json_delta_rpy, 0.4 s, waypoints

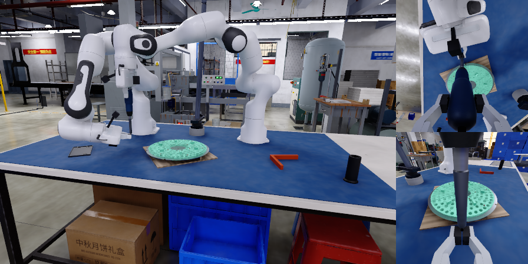R 493 -210 102, -47 87 -17, 88 47 0, 2. L 488 -203 292, 0 1 -100, -97 -25 -1, 36. Camera 1406 326 380, -95 -21 -24, -22 97 1

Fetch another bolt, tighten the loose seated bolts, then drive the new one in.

{"right": {"position": {"x": 0.2, "y": 0.3, "z": 1.7}, "rotation": {"roll": 0.1, "pitch": 0.0, "yaw": 0.0}, "grip": 0.00}, "left": {"position": {"x": -1.0, "y": 0.4, "z": -6.1}, "grip": 0.33}}
